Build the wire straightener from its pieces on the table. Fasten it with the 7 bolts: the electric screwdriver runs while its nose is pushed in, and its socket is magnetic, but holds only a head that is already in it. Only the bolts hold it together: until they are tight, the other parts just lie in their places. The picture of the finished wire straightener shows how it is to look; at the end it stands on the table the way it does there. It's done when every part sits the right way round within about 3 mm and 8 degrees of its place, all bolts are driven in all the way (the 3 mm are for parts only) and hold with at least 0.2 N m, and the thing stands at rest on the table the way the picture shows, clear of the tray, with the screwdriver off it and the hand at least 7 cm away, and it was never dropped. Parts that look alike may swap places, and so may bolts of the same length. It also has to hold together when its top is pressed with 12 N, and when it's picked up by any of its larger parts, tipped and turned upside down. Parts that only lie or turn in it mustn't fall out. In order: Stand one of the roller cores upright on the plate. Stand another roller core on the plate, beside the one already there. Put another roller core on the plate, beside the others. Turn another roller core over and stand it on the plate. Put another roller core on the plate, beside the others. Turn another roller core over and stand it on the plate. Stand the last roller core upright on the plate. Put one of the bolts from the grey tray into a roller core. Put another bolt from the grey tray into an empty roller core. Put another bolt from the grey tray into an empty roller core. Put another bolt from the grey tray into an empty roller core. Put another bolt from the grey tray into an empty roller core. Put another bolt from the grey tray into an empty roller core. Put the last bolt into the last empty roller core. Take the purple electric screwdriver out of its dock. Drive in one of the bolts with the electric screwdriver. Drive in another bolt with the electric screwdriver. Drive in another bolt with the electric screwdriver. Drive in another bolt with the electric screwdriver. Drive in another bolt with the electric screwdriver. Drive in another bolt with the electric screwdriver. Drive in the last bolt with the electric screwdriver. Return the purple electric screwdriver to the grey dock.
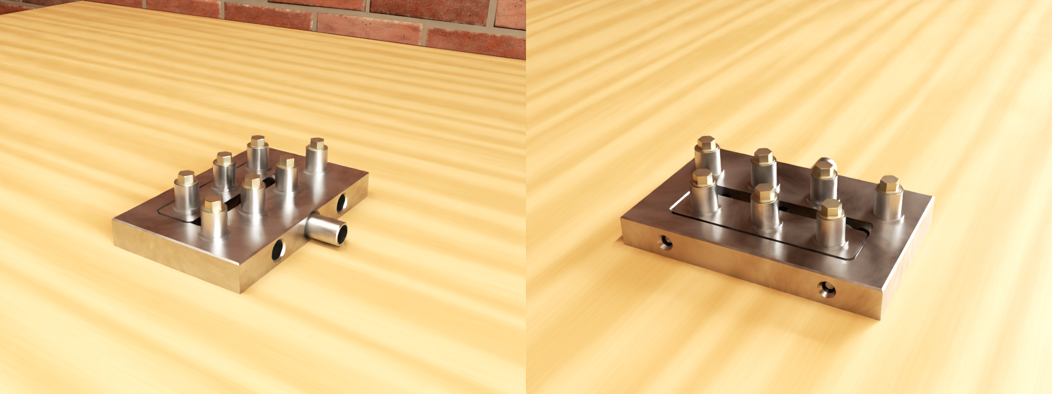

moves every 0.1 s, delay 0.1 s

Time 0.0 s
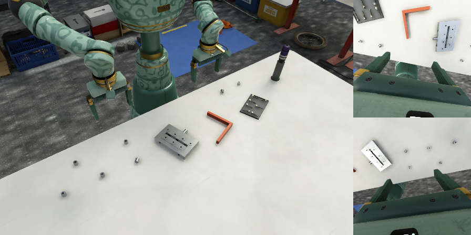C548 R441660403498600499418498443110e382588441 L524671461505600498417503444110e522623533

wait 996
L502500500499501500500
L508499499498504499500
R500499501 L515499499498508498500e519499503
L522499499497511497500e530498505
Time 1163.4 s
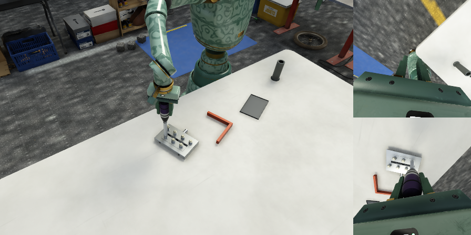C548 R483686423498600501402498518037e478605490 L690667606505600502460503408024e677633673

hold
R499504500
hold
R500504500
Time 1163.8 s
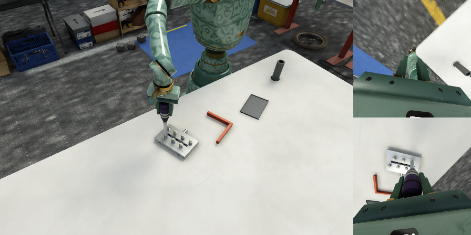C548 R483686423498600501401498517037e478605490 L690668606505600502460503408024e677633673

hold
R500505500
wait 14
R499501500
R499496500
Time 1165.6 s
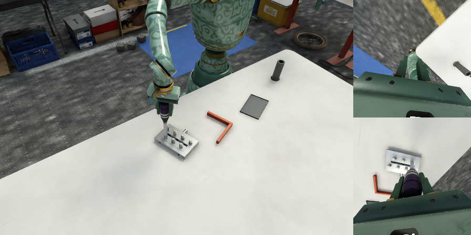C548 R484686423498600501402498518037e478605490 L690668606505600502460503408024e677633673

R500490503
R501484508
R503481516
R504489524
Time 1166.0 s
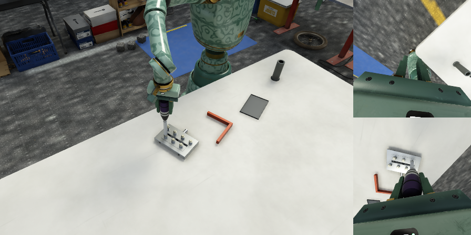C548 R483683424498600501402498518037e477601492 L690667606505600502460504409024e677633673

R503497522
R501501514
R501502508
R501501505
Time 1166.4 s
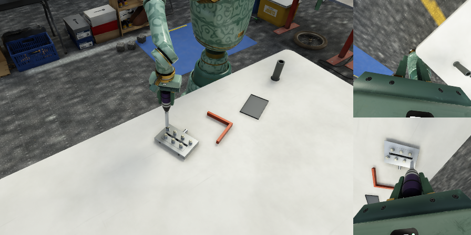C548 R485681432498600501402498518037e475593497 L690667606505600502460503408024e677633673

R500500503
hold
R500499501
hold
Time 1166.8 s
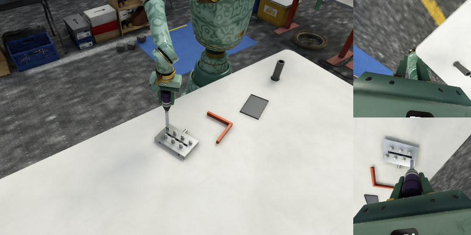C548 R485682434499600502402498518037e475593497 L690667606505600502460503408024e677633673

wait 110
R500499501
R500501501
R500503500
R500504500
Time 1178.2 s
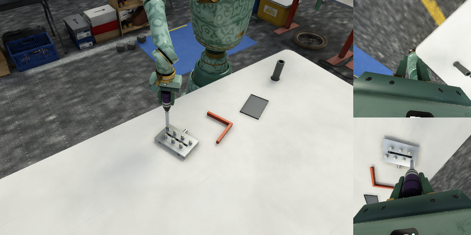C548 R485682434499600502402498518037e475593497 L690667606505600502460503408024e677633673

R500505501
R500504501
R500503500
hold
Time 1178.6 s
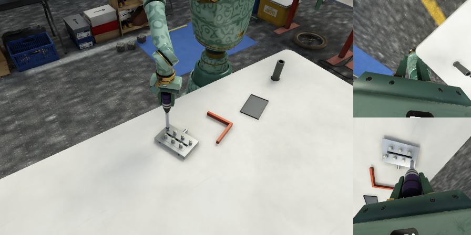C548 R485684434499600501402498518037e475594496 L690667606505600502460503408024e677633673

R500503500
R500504501
hold
R500503500
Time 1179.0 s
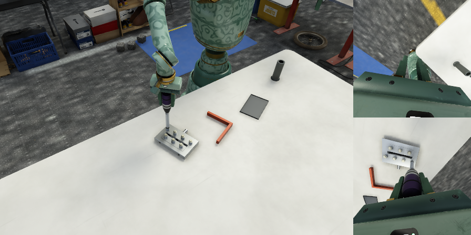C548 R485684434499600501402498518037e475594496 L690668606505600502460503408024e677633673

hold
R500504500
hold
R500504500
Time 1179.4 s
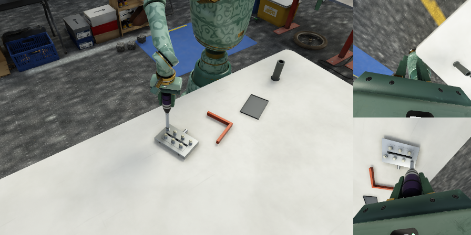C548 R485685434498600501402498518037e475594496 L690668606505600502460503408024e677633673

hold
R500504500
hold
hold
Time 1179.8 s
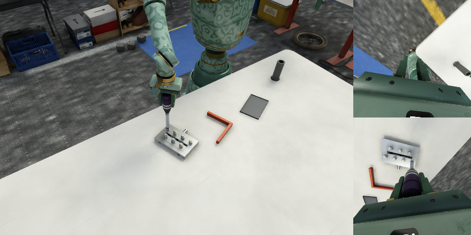C548 R485685434498600501402498518037e475595496 L690668606505600502460503408024e677633673

R500504500
hold
hold
R500504501
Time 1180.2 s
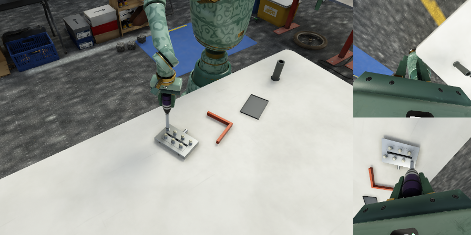C548 R485685434498600501402498518037e475595496 L690667606505600502460503408024e677633673

hold
R499504500
hold
R500504500
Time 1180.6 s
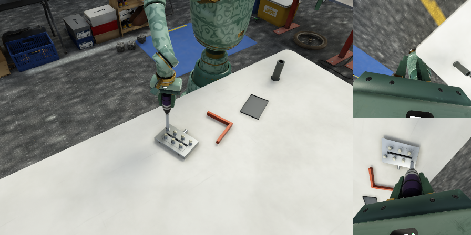C548 R485686434499600501402498518037e475595496 L690668606505600502460503408024e677633673

hold
hold
R500504500
hold
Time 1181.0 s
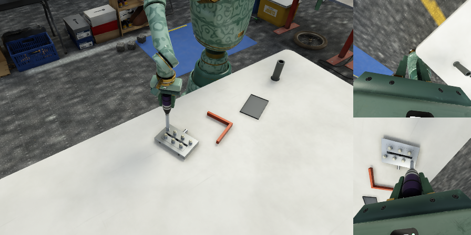C548 R485686434498600501402498518037e475595496 L690667606505600502460503408024e677633673

R500504500
hold
R500504500
hold
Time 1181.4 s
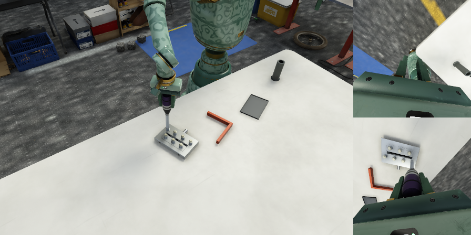C548 R485686434498600501402498518037e475595496 L690667606505600502460503408024e677633673

hold
R500505500
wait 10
R500500500
R499494500
R500488501
R500482501
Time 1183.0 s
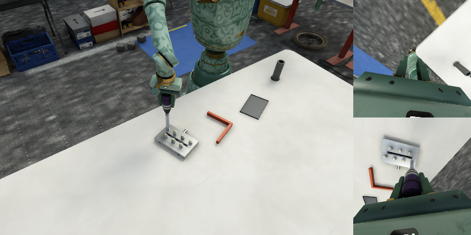C548 R485685434499600502402498518037e475595496 L690667606505600502460503408024e677633673

R500483501
R500492501
hold
hold
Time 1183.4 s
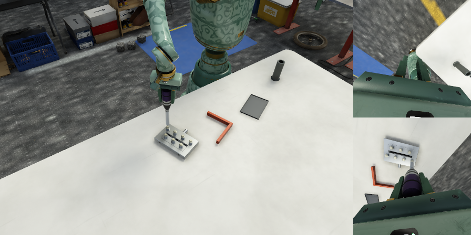C548 R485680434499600501402498518037e475592497 L690667606505600502460503408024e677633673

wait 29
R500498500
hold
hold
hold
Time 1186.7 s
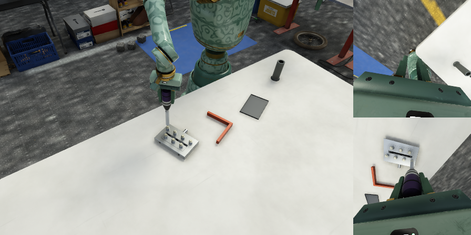C548 R485680434499600502402498518037e475592497 L690667606505600502460503408024e677633673

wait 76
Re495506502
Re490512504
Re489515505
Re490516504
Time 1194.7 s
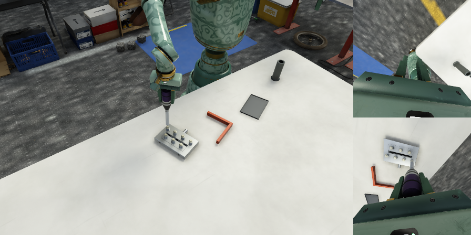C548 R485680434499600502402498518037e473594498 L690667606505600502460503408024e677633673

Re491516504
Re492515504
Re493515503
Re493515503
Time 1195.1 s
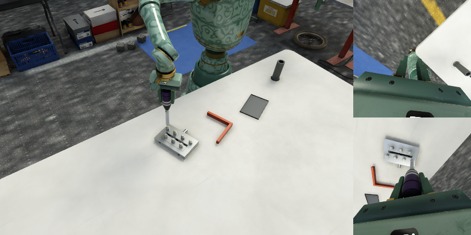C548 R485680434499600502402498518037e469601500 L690667606505600502460503408024e677633673

Re494515503
Re495515502
Re496515502
Re497514502
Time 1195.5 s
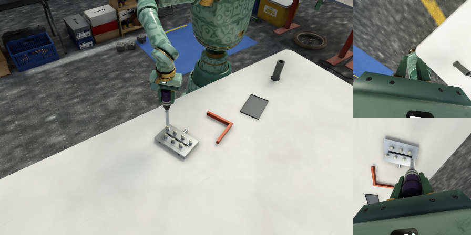C548 R485680434499600502402498518037e466608502 L690667606505600502460503409024e677633673

Re497514502
R506492501500499500500
R513485502500497500500
R526481504501496500500
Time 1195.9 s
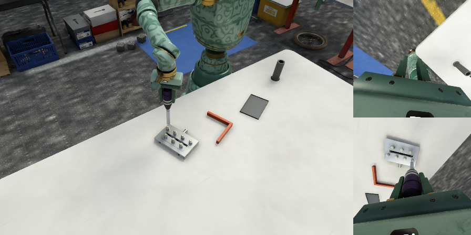C548 R487678434499600502401498517037e465613502 L690667606505600502460503408024e677633673

R539481505501494500500
R547484506500493500500e508504489
R549486507500492499500
R549488508500492499500
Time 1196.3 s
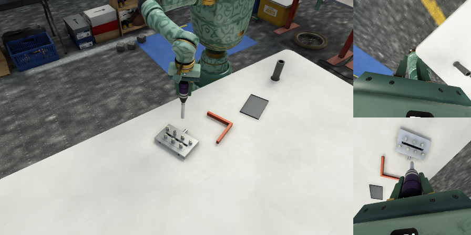C548 R505671436498600502400498507037e467613499 L690667606505600502460503408024e677632673

R549491511500492500500
R549491512500492500500
R548491513500492499500
R548492516500492499500
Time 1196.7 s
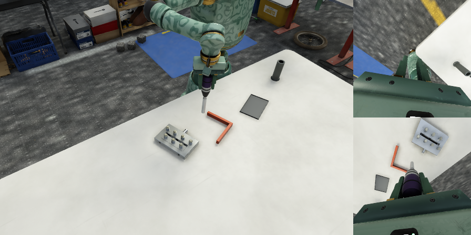C548 R526667441498600501400498495037e474614492 L690668606505600502460503408024e677632673

R548493518500491500500
R548494519500491500500
R547494519501492499500
R546495521501492499500
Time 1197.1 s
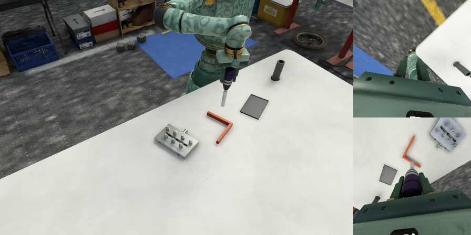C548 R547665449498600501402498482037e483617485 L690667606505600502460503408024e677632673

R545495524500491500500
R544496526500491500500
R543496527500491500500
R542496529500491499500
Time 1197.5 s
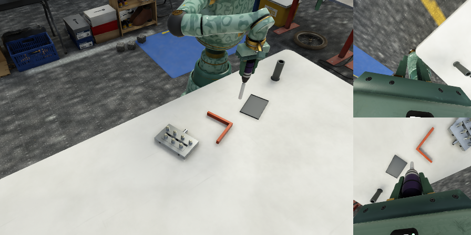C548 R567663459497600501405498469037e496620477 L690667606505600502460503409024e677632673

R541496530500491499500
R539496531500491500500
R538497533500491500500
R537497535500492499500
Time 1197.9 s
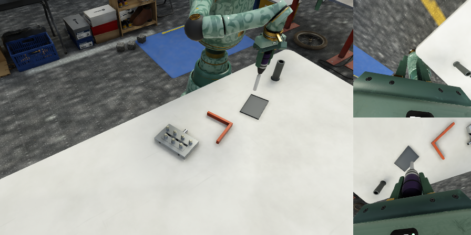C548 R586662473497600500410498456037e512621472 L690667606505600502460503409024e677632673

R536498536500492499500
R535498537501491500500
R534498539501491500500e543502501
R533498540500492499500
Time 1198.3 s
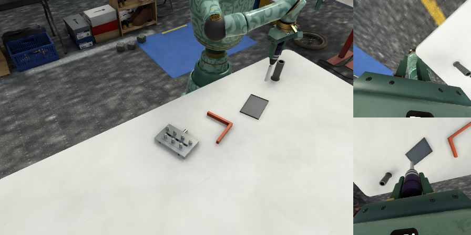C548 R602662489497600501417498445037e530621471 L690667606505600502460503409024e677632673

R532498541500492499500
R530498541500492499500
R529499542500492500500
R528500543500492500500
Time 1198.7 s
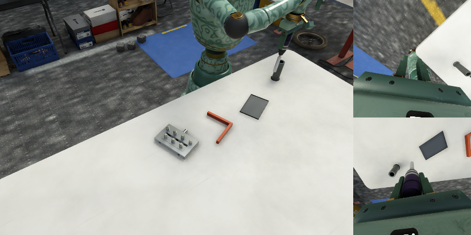C548 R616662507497600500424498435037e550620473 L690667606505600502460504408024e677633673

R526501543501492499500
R523502541501492499500
R519502537500493499500e532504519
R514503528500495499500
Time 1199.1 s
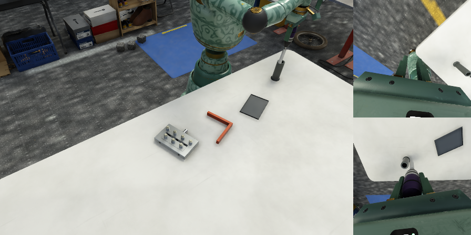C548 R627663525497600500433498426037e567619481 L690668606505600502460503408024e677633673

R509504518
R504502508500499500500
R501499502500499500500
hold
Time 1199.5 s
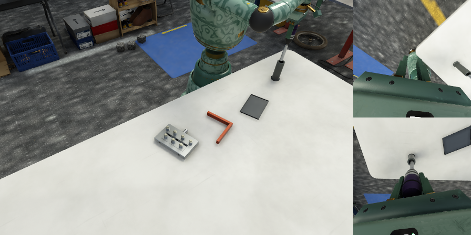C548 R630665532497600499436498424037e575621486 L690667606505600502460503409024e677633673

R499499500
hold
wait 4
R500500500
R500503500
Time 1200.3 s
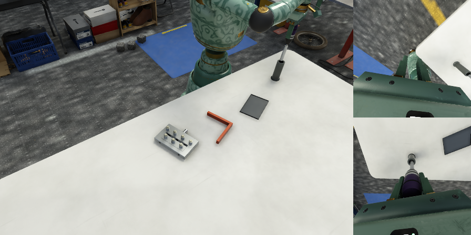C548 R630665532498600500436498423037e575621486 L690668606505600502460503408024e677633673

R500509501
R499516500
R499523500
R500529500e497527502
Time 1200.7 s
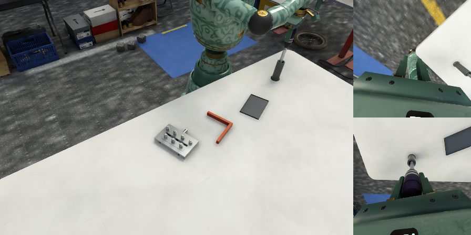C548 R631671532498600500436498424037e575624486 L690668606505600502460503408024e677633673

R500532500
R500532500
R499530501
R499527501
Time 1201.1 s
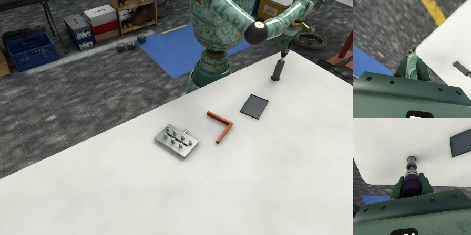C548 R631685532497600500436498424037e573636487 L690668606505600502460503408024e677633673

R499521500
R499513500500500500519
R499507500
R499503500
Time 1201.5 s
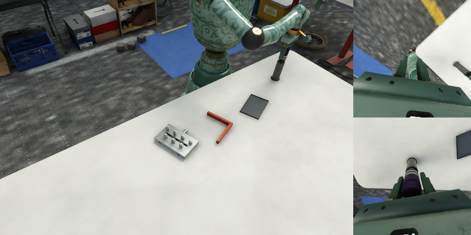C548 R631694532497600500436498423056e572643489 L690667606505600502460503408024e677633673

hold
hold
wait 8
R500498500
R500491500e501498499
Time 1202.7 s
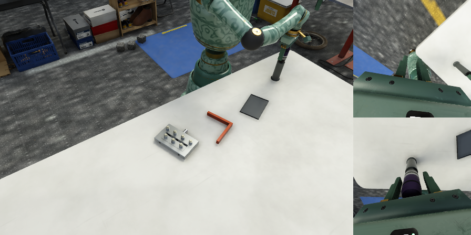C548 R631694532497600500436498423056e572643489 L690667606505600502460503408024e677633673

R499481500
R499471501
R499464500
R500463500
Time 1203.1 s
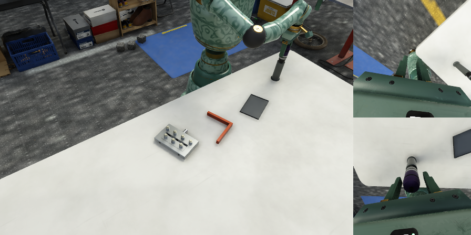C548 R631686532498600500436498424056e573638487 L690667606505600502460503408024e677633673

R500465500
R500473500e503481499
R500482500
R500490501
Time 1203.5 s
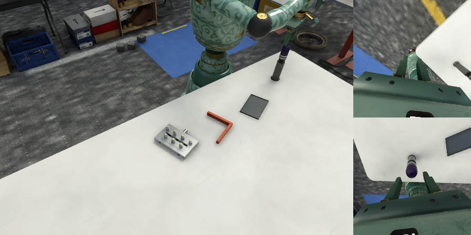C548 R631672532498600499436498423056e575626486 L690668606505600502460503408024e677633673

hold
hold
hold
hold
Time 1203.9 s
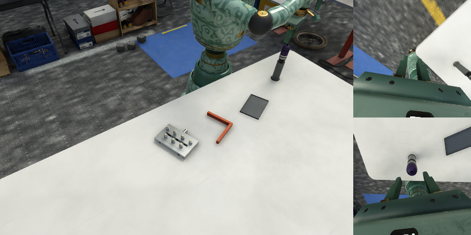C548 R631669532497600500436498423056e575625486 L690668606505600502460503408024e677633673

hold
hold
hold
hold
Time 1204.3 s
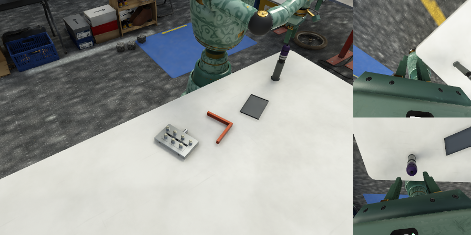C548 R631669532497600500436498423056e575625486 L690667606505600502460503408024e677633673

hold
hold
hold
hold
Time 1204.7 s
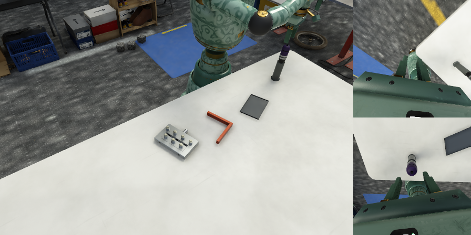C548 R631669532497600500436498423056e575625486 L690667606505600502460503408024e677633673

done
